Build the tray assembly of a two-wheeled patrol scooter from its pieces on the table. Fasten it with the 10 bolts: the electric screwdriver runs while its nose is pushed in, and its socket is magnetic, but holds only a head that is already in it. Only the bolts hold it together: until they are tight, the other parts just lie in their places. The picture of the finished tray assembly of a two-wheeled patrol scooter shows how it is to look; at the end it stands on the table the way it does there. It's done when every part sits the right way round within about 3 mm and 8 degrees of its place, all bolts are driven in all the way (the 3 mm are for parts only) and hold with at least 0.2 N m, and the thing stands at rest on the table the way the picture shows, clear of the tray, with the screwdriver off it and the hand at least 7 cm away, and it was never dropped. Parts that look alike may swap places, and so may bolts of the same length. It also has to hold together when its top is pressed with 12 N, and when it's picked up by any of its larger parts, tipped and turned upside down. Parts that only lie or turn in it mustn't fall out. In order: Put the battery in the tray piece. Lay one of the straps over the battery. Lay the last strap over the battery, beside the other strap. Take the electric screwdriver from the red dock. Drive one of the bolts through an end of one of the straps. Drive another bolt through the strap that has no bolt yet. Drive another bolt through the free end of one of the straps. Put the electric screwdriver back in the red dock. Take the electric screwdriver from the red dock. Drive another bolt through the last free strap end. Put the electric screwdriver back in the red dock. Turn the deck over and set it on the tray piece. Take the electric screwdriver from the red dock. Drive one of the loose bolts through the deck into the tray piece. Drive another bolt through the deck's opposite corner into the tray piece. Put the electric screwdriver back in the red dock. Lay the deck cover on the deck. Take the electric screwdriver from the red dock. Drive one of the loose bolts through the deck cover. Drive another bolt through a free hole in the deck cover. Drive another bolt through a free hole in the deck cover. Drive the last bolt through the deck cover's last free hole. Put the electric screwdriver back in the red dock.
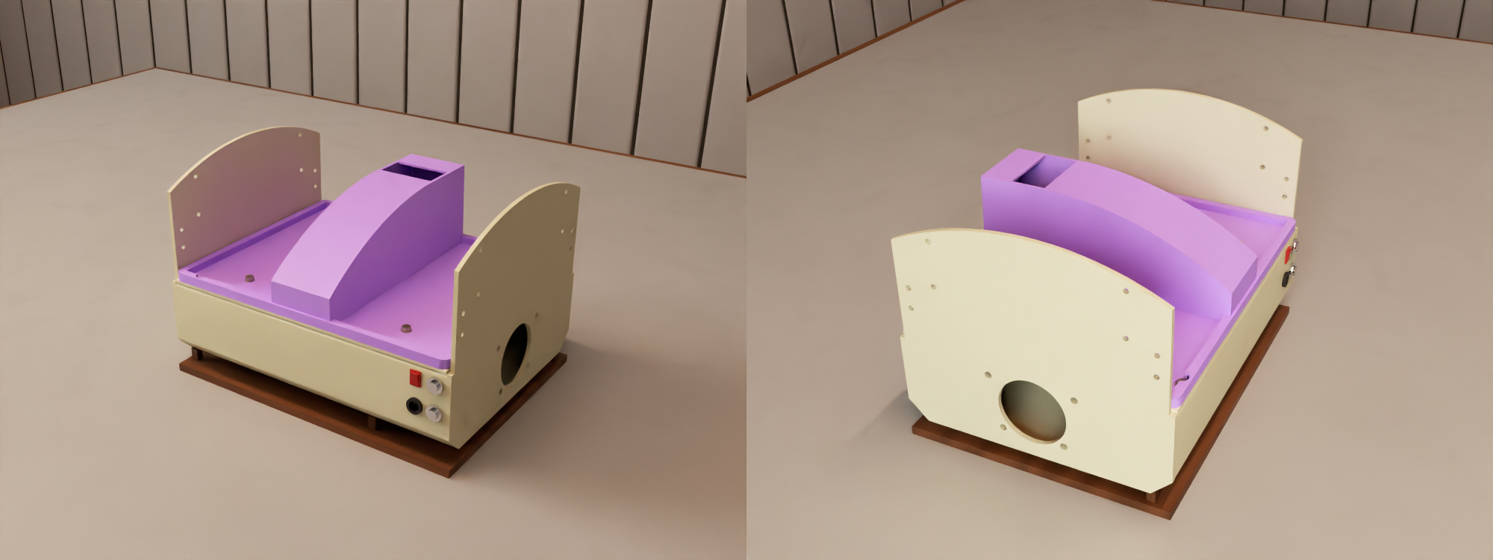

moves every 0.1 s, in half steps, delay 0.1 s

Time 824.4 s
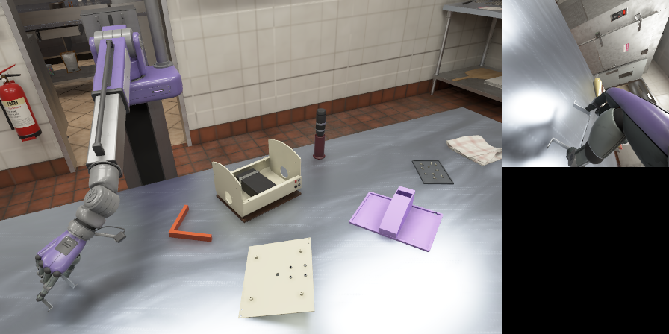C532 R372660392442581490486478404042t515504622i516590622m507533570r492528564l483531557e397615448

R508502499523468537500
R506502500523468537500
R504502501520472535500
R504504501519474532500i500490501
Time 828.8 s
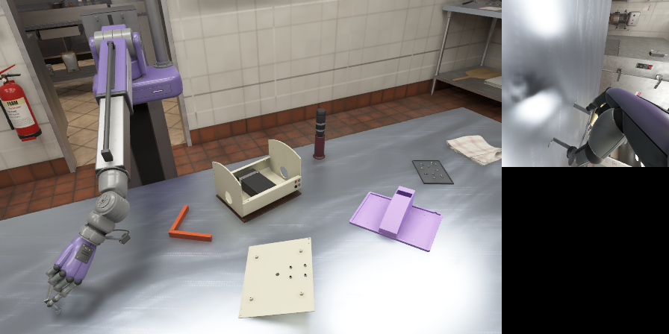C532 R373661392419557484521502402042t515505622i515590622m507533572r492530565l483531558e401620449

Rt501519498
hold
Rt501518499m500500499r500500498l501500500
hold
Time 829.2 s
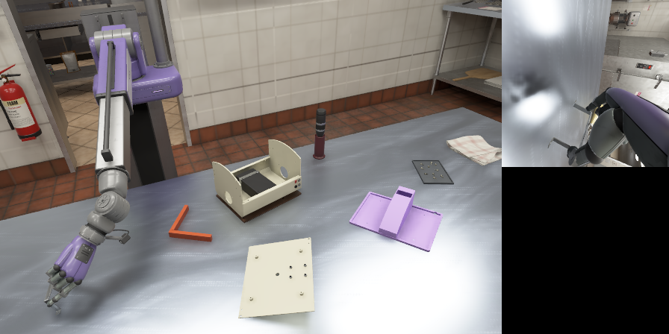C532 R373661392419557484521502402041t515506622i515591622m507533570r492529564l483531557e401620449

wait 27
R499496503
R499494503
R499492503498500507500
R501494502498500511500
R501496502495500516500
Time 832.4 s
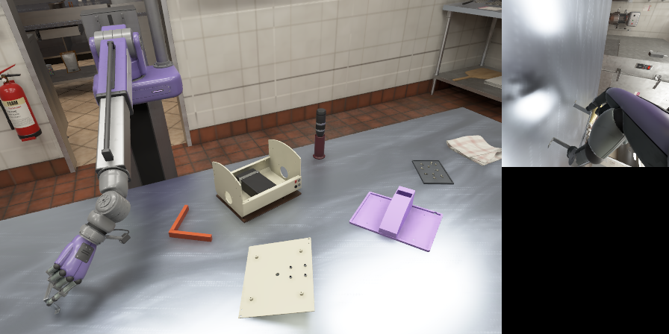C532 R373660392417554484520502402041t515506622i515591622m507533570r492529564l483531557e402620449

R503498501494500521500
R501500502495500523500
R501500502495500523500
R501502502493500523500
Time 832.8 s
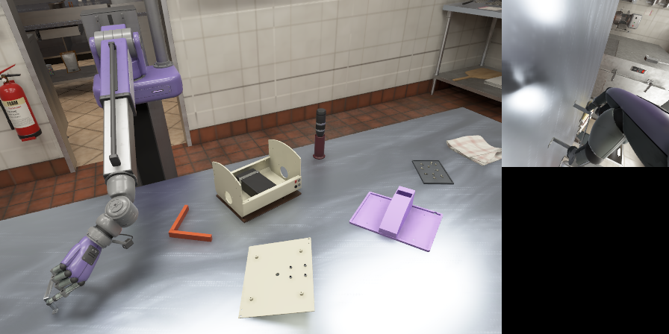C532 R373660392410540482520502402041t515506622i515591622m507533570r492529564l483531557e405626450

R501502502493500523500
R501502502494500519500
R501500502496500514500
R498500501499500509500i500484501
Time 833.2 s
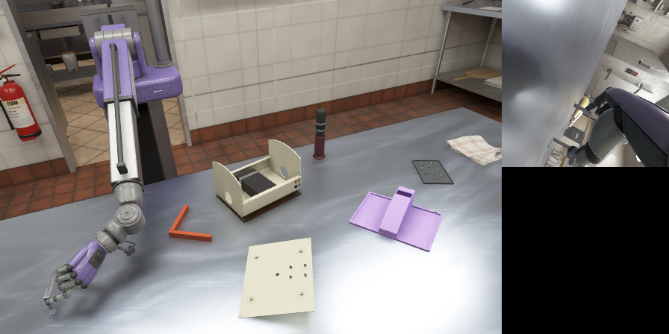C532 R374661392406528481520501402041t515506622i515591622m507533570r492529564l483531557e408632450

R498498501
hold
hold
hold
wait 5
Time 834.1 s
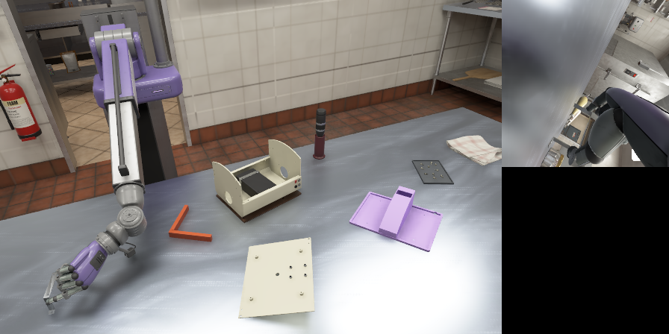C532 R374661392405526481520501402041t515506622i514591622m507533570r492529564l483531557e408633450

hold
Rt500517499
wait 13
Ri502484502
hold
hold
Rt500518499i500485501
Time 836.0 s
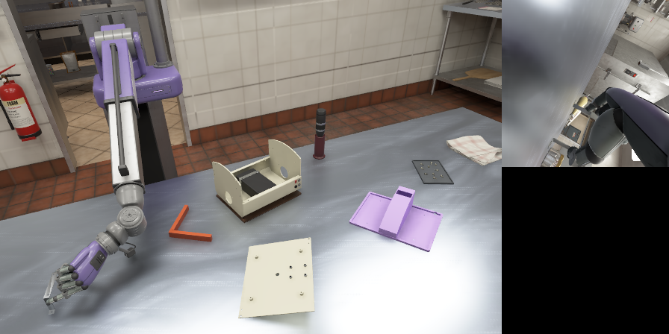C532 R374661392405526481520501402041t514505622i516590622m507533570r492529564l483531557e408633450

hold
Rt501519499
hold
hold
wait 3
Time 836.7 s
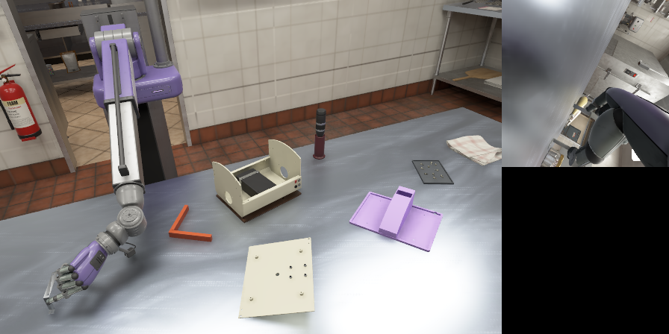C532 R374661392405526481520501402041t514505622i515590622m507533570r492529564l483531557e408633450

hold
hold
hold
Rt502519499
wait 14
Rt500519498
hold
hold
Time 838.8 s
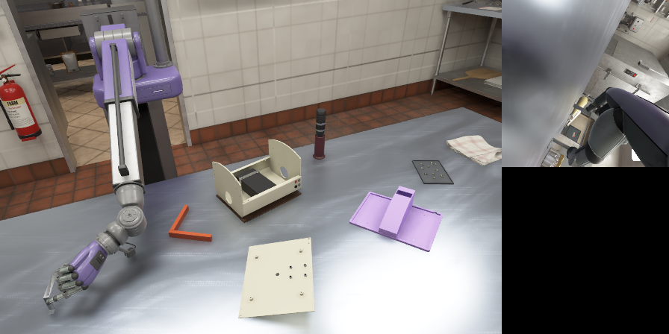C532 R374661392405526481520501402041t515505622i515590622m507533570r492529564l483531557e408633450

Rt501519499
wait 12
R499498503501500496500
R499498503501500491500
R498496501501500485500
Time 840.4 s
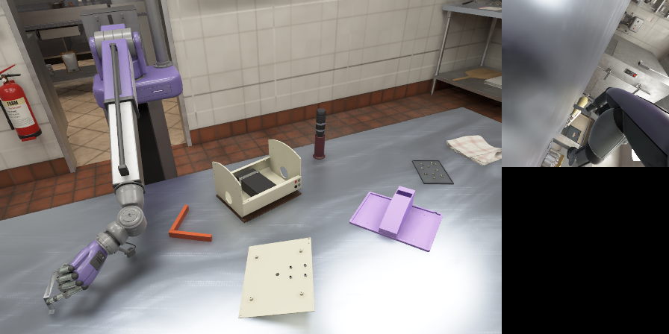C532 R374661392406528481520501402042t515505622i515590622m507533570r492529564l483531557e408632450

R498496501502500480500
R498498501502498480500
R499498503502498487500
R498496501502500493500
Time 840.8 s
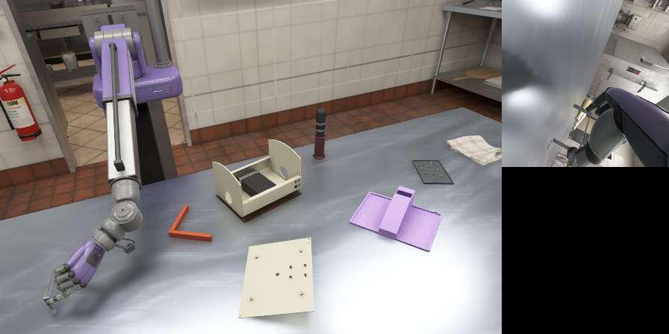C532 R374661392410539481521500402042t515505622i515590622m507533570r492529564l483531557e405628450

hold
R498498501499500498500
R499498503
hold
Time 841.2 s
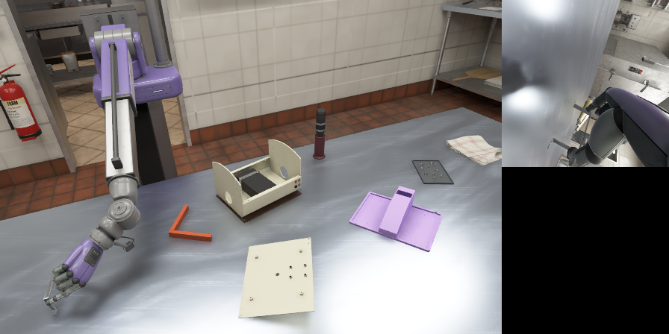C532 R374661392411541481520500402042t515505622i515590622m507533570r492529564l483531557e405627450

hold
Rt502519499
hold
hold
Rt501519499
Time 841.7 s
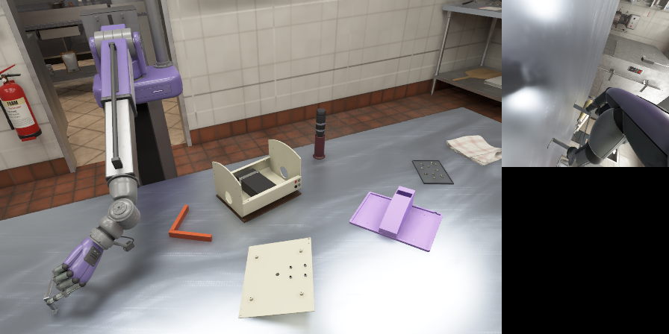C532 R374661392411541481521500402042t515505622i515590622m507533570r492529564l483531557e405627450

R498500501
R498504501
R498506501t500519499
R501506502
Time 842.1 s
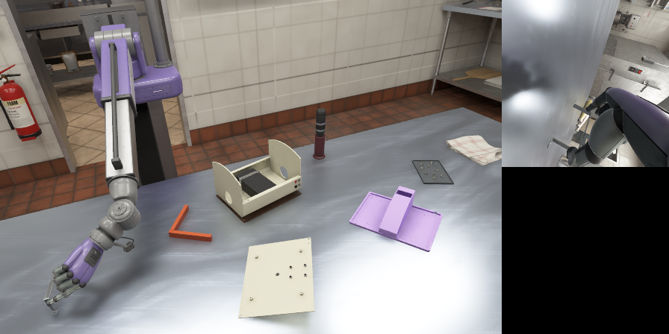C532 R373662392411541481521500402042t515505622i515590622m507533570r492529564l483531557e405628450

R501506502
R498506501
R498506501
R499498503t502519499
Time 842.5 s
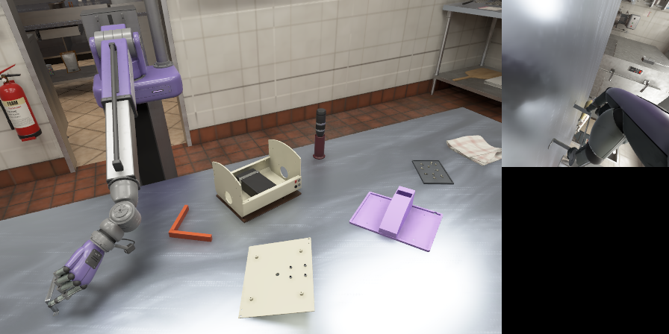C532 R374663392411541481521500402042t513505622i514590622m507533570r492529564l483531557e405629450

Rt503519499
hold
R498498501
hold
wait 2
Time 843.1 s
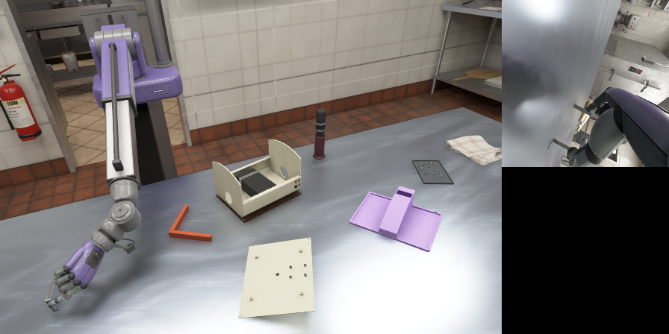C532 R374663392411541481521500402044t514503622i515591622m507533570r492529563l483531556e405629450

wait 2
Rt502518499i501486501
R498498501t501509500i501494501r500500499
Rt500499500i500501500r500500499l500500499
Rr499500500l499500500
Rr499500500l500500501
Rt500499500i500501500r500500501l501500501
Ri500501500r501500500l501500500
Rt500495500i500506499m500500502r500500501l501500502
Rt501492500i501508498m500501508r499501505l500500506
Rt501492500i501508498m500501511r499500506l500500505
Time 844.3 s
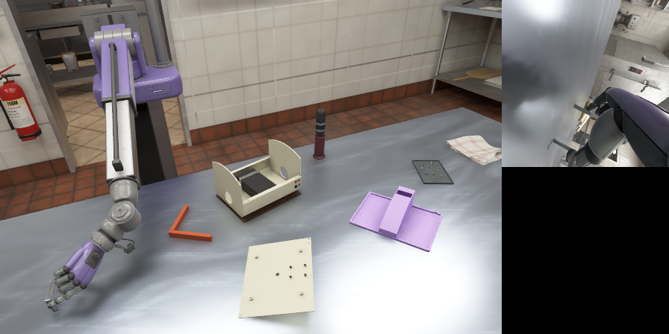C532 R374663392411541481521500402050t514500622i515595621m507533571r492529565l483530558e405629450

Rm500502511l500501509
Rt500498500m500503508r500500506l500501505
Rm500502506l500501504
Rr500501503l500501502
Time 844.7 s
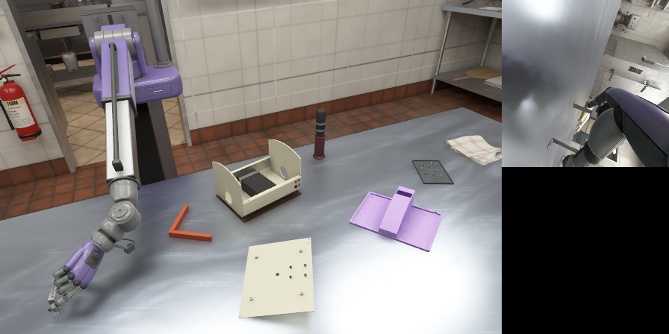C532 R374663392411541481521500402060t515493622i516601619m507535584r492529573l482531566e405629450

Rr500501503l500501502
Rr499502503l500501504
Rm500501501
Rr500501501
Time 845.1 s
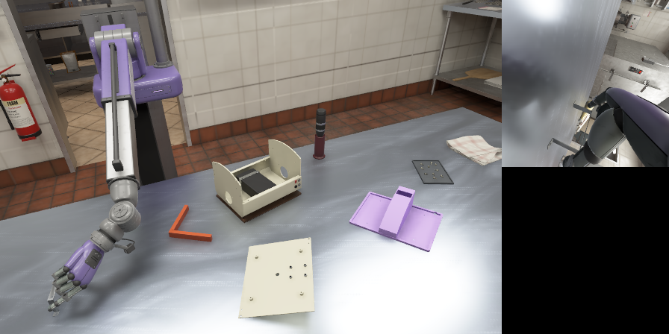C532 R374663392411541481521500402061t515493622i516601619m507536586r491531577l482532569e405629450

hold
hold
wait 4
R499498503501502497500
R499498503501504491500
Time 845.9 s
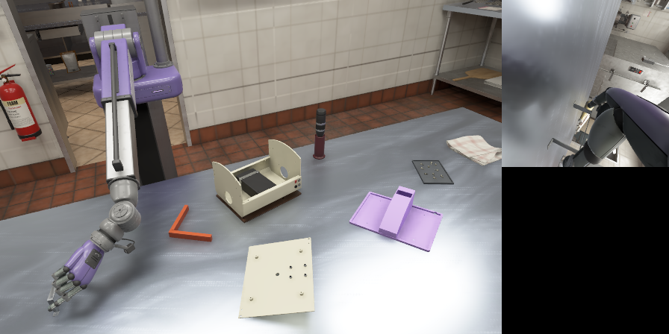C532 R374663392411541481520500402061t515493622i516601619m507536587r492532578l482532570e405628450

R499496503502506482500
R499494503507508472500
R497494503510510461500
R494496502510508454500
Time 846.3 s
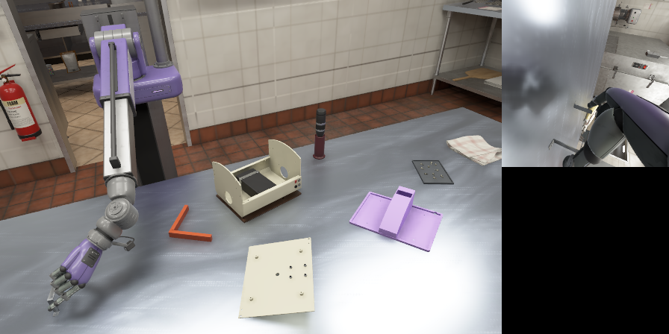C532 R374663392417554487516501401061t515493622i516601619m507537587r492532578l482532570e403622448

R494494502508506449500
R494494502507504447500
R492492501507502445500
R491494499507498445500
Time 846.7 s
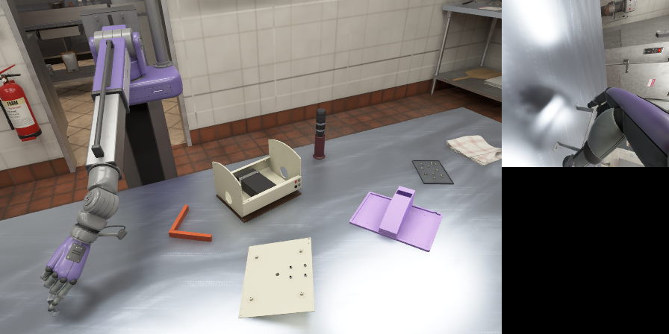C532 R374663392440579494512501401061t515493622i516601619m507537587r492532578l482532570e391612446

R491494499505498446500
R489494499505500446500
R487496500505500447500
R489496499505498452500
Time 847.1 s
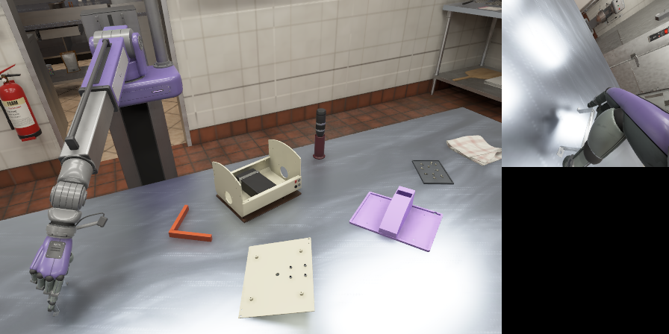C532 R373663392472596497513500401061t515493622i516601619m507537587r492532578l482532570e376607444

R492498501505498458500
R492498503504500469500
R494500502502500482500
R497500503501500491500
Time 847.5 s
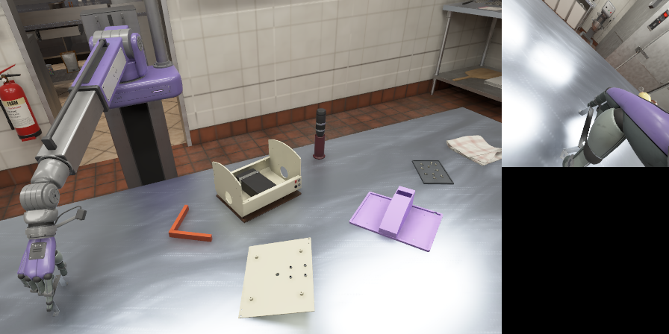C532 R373663392497600499514500401061t515493622i516601619m507537587r492532578l482532570e366606443

R499500503
hold
hold
hold
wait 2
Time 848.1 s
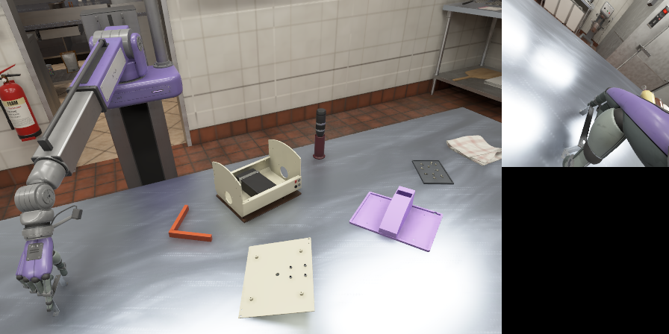C532 R373663392499600500514500401061t515493622i516601619m507537587r492532578l482532570e365606443

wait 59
Rt500502500i500498501
Rt500506500i500495502
Rt500509500i500492502
Rt500510500i499490502
Rt500504500i500499500
Rt500504501i500497501m500499498r500499498l501500500
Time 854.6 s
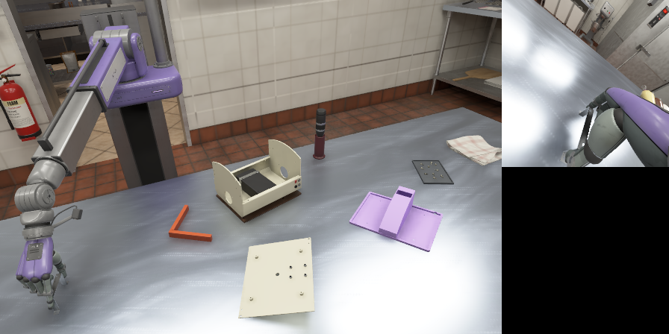C532 R373663392499600500514500401050t515501622i515594621m507537587r492532578l482532570e365606443

Rt500509501i500492502m500498496r500499496l501499496
Rt500511501i500488502m500498496l502499496
Rm500498496r500499496l502499496
Rt501513500i501488502m500498496r500499496l502500496
